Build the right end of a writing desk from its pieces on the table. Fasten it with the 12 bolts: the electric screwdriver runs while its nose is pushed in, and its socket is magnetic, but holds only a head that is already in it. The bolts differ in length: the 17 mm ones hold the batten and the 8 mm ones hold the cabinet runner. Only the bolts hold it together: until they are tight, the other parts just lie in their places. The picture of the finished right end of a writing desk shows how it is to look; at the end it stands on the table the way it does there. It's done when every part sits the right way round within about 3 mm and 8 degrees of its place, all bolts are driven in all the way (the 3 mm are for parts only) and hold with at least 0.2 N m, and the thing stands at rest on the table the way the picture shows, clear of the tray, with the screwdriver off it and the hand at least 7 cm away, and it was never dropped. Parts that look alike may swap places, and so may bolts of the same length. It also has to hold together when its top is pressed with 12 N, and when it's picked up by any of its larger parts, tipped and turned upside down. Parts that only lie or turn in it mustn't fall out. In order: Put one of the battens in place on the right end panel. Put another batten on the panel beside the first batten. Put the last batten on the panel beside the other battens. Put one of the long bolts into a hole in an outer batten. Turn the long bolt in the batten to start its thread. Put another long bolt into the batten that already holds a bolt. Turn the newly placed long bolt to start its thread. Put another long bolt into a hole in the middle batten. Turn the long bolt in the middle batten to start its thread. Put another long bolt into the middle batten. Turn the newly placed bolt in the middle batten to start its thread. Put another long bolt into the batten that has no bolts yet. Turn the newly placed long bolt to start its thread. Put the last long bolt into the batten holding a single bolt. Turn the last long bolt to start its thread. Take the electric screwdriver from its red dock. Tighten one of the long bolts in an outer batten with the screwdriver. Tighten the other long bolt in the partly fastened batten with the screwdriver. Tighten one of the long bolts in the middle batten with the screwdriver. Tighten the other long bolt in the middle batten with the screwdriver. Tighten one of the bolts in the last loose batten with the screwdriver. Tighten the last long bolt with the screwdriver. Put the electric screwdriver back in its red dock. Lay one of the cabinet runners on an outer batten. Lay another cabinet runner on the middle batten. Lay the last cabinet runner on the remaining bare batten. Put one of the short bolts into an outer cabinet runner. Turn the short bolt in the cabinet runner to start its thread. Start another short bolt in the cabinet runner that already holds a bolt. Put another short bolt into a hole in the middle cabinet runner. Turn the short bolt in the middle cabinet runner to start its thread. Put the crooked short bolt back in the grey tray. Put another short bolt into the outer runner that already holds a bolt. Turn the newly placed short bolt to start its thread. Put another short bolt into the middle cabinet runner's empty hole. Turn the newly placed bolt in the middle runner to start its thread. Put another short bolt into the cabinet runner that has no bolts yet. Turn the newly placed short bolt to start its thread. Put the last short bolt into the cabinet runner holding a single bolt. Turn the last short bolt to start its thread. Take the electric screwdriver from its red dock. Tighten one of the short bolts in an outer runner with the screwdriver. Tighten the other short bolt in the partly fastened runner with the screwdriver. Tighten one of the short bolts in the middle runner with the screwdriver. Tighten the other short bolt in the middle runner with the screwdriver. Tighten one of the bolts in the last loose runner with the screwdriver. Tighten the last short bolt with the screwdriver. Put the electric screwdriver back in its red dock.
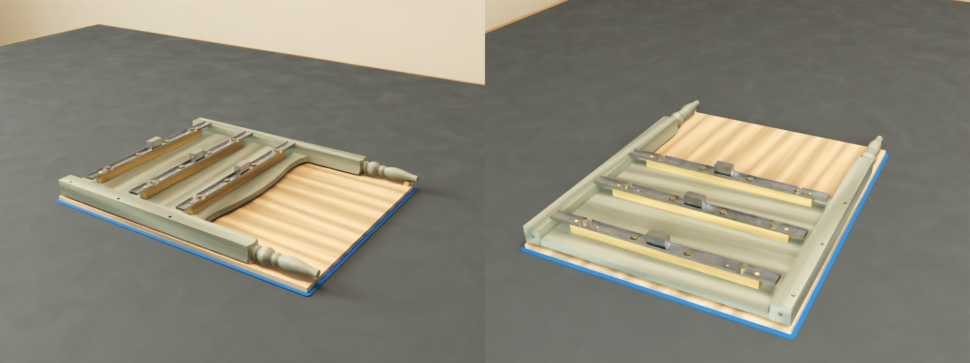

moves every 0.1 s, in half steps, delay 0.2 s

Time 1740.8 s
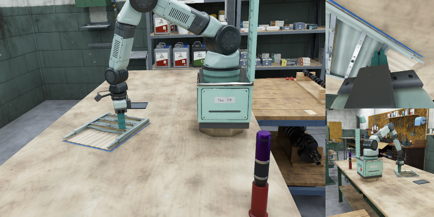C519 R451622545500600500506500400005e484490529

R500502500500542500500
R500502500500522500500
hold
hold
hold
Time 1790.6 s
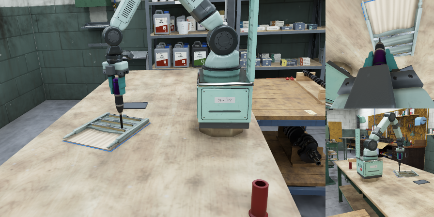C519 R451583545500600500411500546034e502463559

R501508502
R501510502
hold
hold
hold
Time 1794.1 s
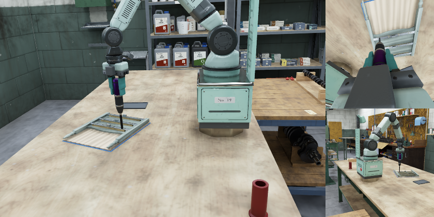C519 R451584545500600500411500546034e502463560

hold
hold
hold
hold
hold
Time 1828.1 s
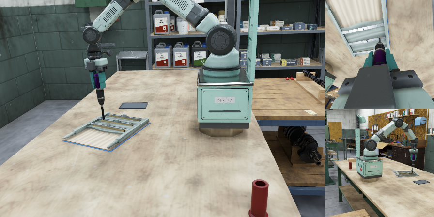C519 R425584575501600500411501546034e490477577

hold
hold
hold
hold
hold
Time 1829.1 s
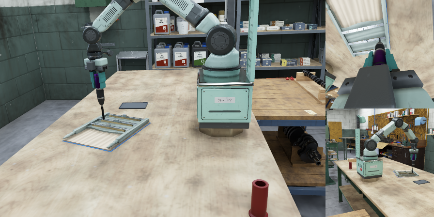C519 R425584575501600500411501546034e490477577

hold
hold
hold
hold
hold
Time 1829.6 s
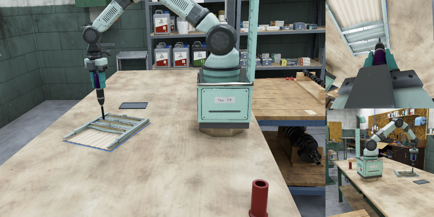C519 R425584575501600500411501546034e490477577

hold
hold
hold
hold
hold
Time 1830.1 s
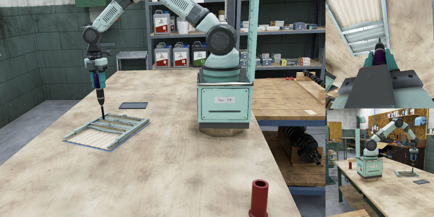C519 R425584575501600500411501546034e490477577

hold
hold
hold
hold
hold
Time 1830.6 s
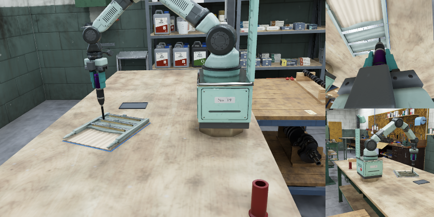C519 R425584575501600500411501546034e490477577

hold
hold
hold
hold
hold
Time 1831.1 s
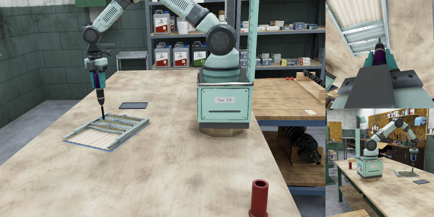C519 R425584575501600500411501546034e490477577

hold
hold
R499506498
R499494498
R505480496
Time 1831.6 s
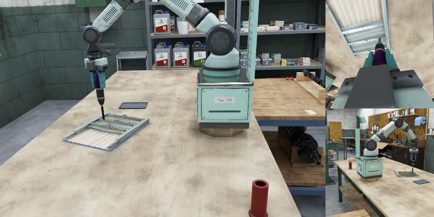C519 R425584575501600500411501546034e490477577

R516468492
R535458481
R562470468
R579484457
R585492454
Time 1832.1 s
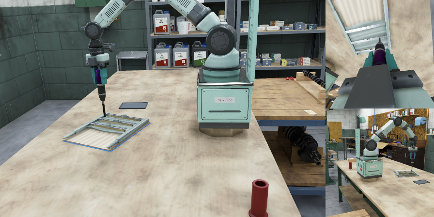C519 R432577571500600500411500546034e497469574

R577498458
R565502464
R554506469
R542506477
R531506485
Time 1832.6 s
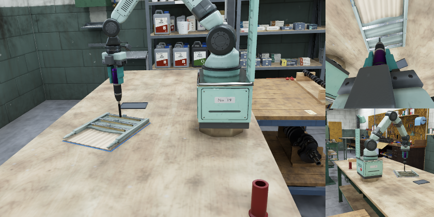C519 R450577562500600500411500546034e508459569

R522506489
R514508493
R509508496
R508508498
R502506499
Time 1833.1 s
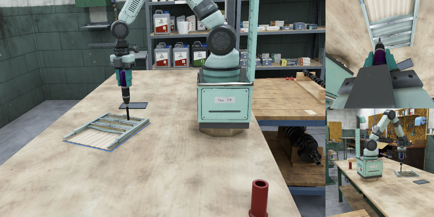C519 R457579558500600500411500546034e509458567

R500504500
hold
hold
hold
hold
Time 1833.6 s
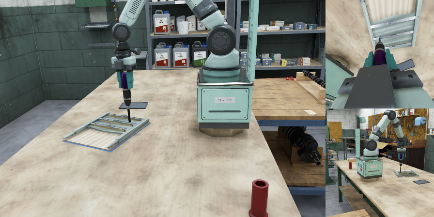C519 R458581558500600500411500546034e508459567

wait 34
R501500502
R501502502
hold
R500502500
R500502500
R500498500
hold
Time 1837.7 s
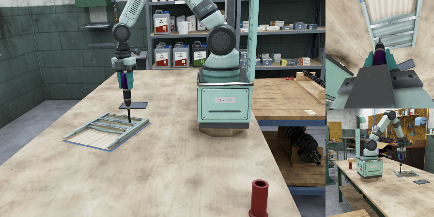C519 R458581558500600500411500546034e508459567

hold
hold
hold
hold
hold
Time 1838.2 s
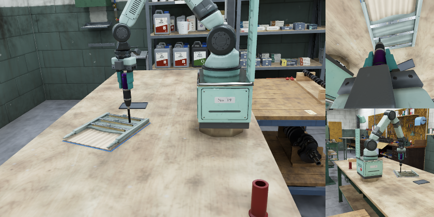C519 R458581558500600500411500546034e508459567

hold
hold
R500500500
R500504500
R500508500
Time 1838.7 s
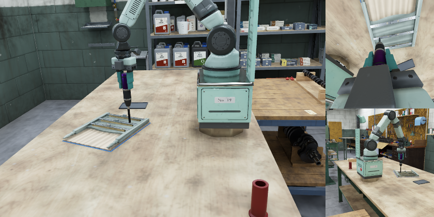C519 R458581558500600500411500546034e508459567

hold
R500506500
R500506500
hold
R500506500
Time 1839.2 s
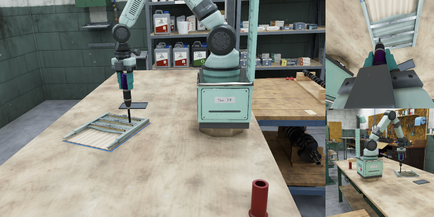C519 R458582558500600500411500546033e507459567

R500506500
R500508500
hold
hold
R501506502
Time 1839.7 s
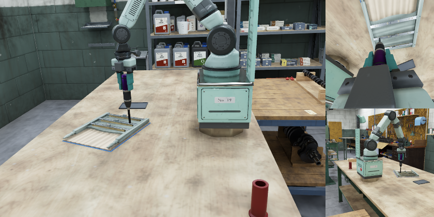C519 R458583558501600500411501546034e507460567

hold
R501508502
hold
hold
R500506500
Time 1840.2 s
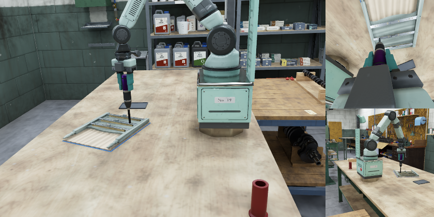C519 R458583558501600500411501546034e507460568

R500508500
hold
hold
hold
hold
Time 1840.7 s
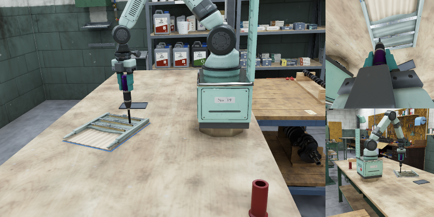C519 R458583558501600500411501546034e506460567

R500508500
hold
hold
hold
hold
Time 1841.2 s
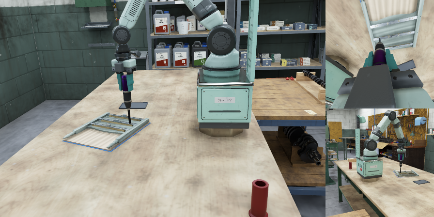C519 R458584558501600500411501546034e506460567

R501508502
hold
hold
hold
hold
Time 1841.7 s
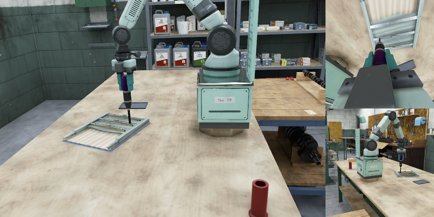C519 R458584558501600500411501546034e506460568

hold
R500508500
hold
hold
hold
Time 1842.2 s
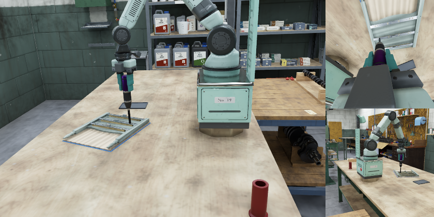C519 R458584558501600500411501546034e506460567

hold
hold
hold
hold
hold
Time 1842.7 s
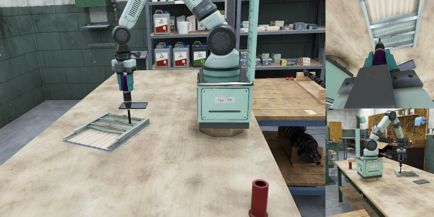C519 R458584558501600500411501546034e506460567

hold
hold
hold
hold
hold
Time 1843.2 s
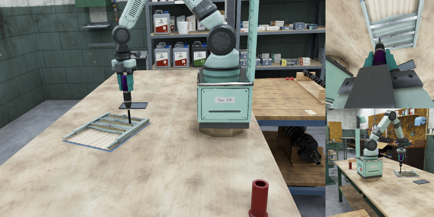C519 R458584558501600500411501546034e506460567

hold
hold
hold
hold
hold
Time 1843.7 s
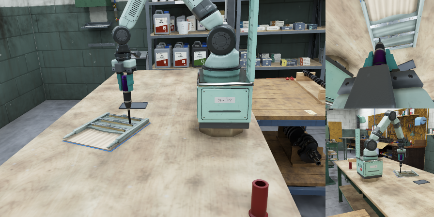C519 R458584558501600500411501546034e506460567

hold
hold
hold
hold
hold
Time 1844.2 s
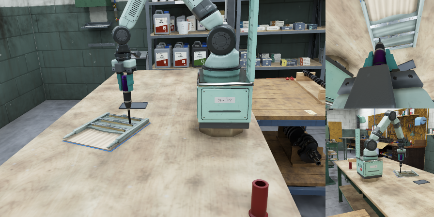C519 R458584558501600500411501546034e506460567

hold
hold
hold
hold
hold
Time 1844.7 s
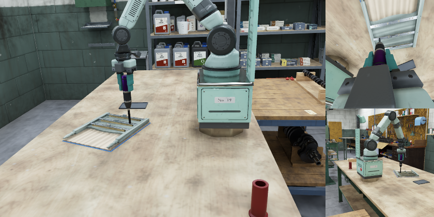C519 R458584558501600500411501546034e506460567

hold
hold
hold
hold
hold
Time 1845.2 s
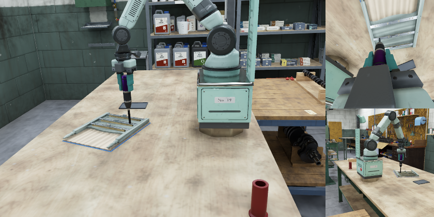C519 R458584558501600500411501546034e506460567

hold
hold
hold
hold
hold
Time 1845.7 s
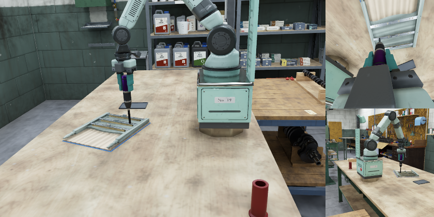C519 R458584558501600500411501546034e506460567

hold
hold
R500504500
R500492500
R503478505
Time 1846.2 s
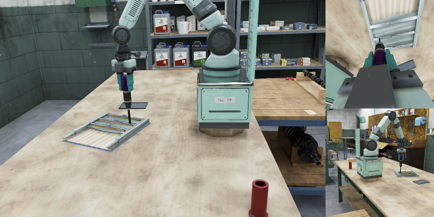C519 R458583558501600500411501546034e506460567

R508466516
R516462528
R522474540
R526492545
R523500542
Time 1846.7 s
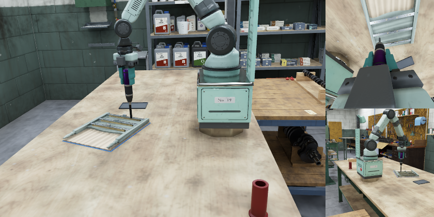C519 R461577564500600500411500546034e513456570

R518504531
R511506523
R508508516
R505510511
R503508505
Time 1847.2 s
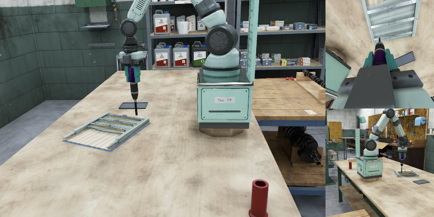C519 R465579572500600500411500546034e515455573

R501506502
R500504500
hold
hold
hold
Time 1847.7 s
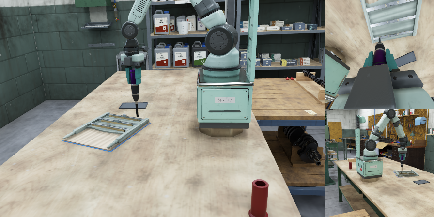C519 R465580573500600500411500546034e514456574

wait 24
R500500500
hold
R500502500
R500502500
R500502500
R500502500
R500502500
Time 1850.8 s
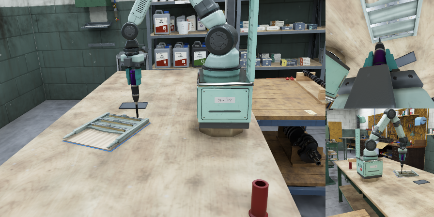C519 R466581573500600500411500546034e513457574

R500498500
hold
hold
hold
hold
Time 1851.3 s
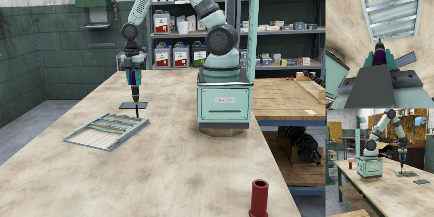C519 R466582573500600500411500546034e513457574

hold
hold
hold
hold
R498500501
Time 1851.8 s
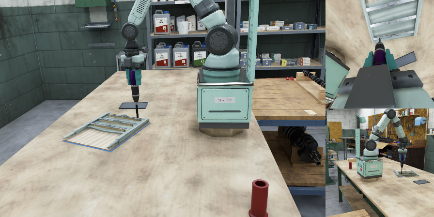C519 R466582573500600500411500546034e513457574

R498504501
R501508502
hold
hold
R500506500
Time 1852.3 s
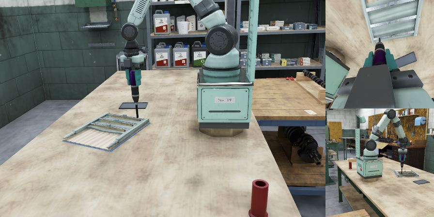C519 R465582573500600500411501546034e513457574

R500506500
R500506500
R500506500
R500508500
hold
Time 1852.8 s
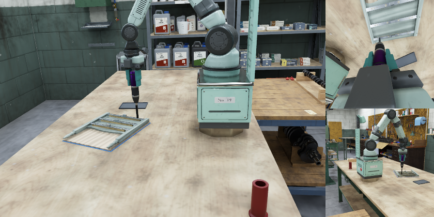C519 R465583573501600500411501546034e512457574

hold
hold
R501508502
hold
hold
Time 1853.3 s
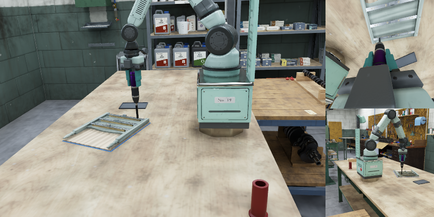C519 R465583573501600500411501546034e512458574

hold
R500508500
hold
hold
hold
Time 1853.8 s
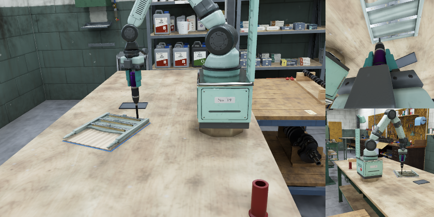C519 R465583573501600500411501546034e512458574

R502508499
hold
hold
hold
R501508502
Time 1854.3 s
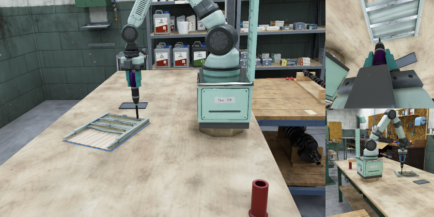C519 R465584573501600500411501546034e512458574

hold
hold
hold
R500508500
hold
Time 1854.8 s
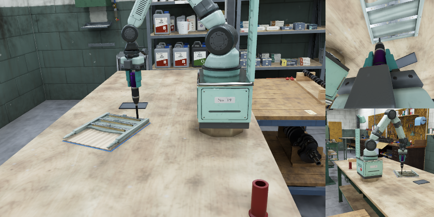C519 R465584573501600500411501545034e512458575

hold
hold
hold
hold
hold
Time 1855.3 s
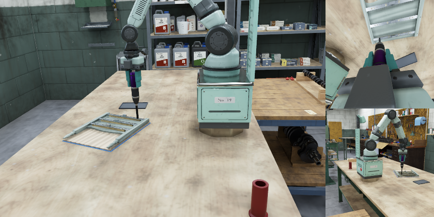C519 R465584573501600500411501546034e511458575

hold
hold
hold
hold
hold
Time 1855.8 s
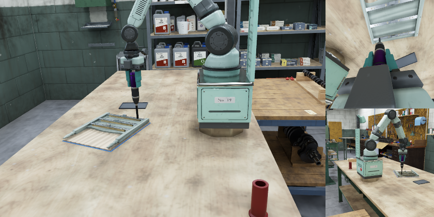C519 R465584573501600500411501546034e511458575

hold
hold
hold
hold
Re497504508
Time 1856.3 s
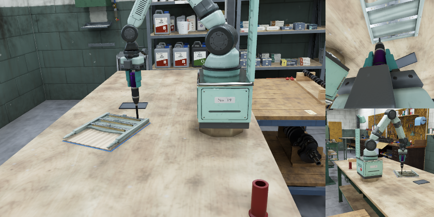C519 R465584573501600500411501546034e511458575

hold
hold
hold
hold
hold
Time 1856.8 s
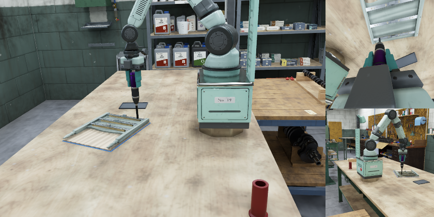C519 R465584573501600500411501546034e512458576

hold
hold
hold
hold
hold
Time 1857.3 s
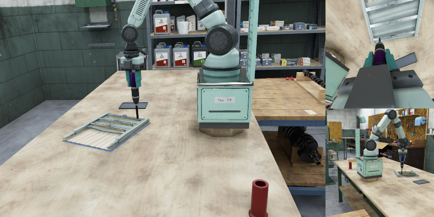C519 R465584573501600500411501546034e512458576

hold
hold
hold
hold
hold
